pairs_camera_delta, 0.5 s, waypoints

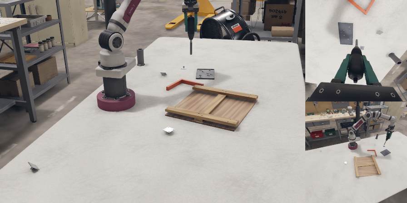R 199 -374 1819, 8 81 57, -98 -3 19, 36. Camera 1419, -4 -91 -41

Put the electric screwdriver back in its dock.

position x=-119 y=-50 z=+94 rotation rx=+0.3 ry=-30.0 rz=-12.0 grip=-35
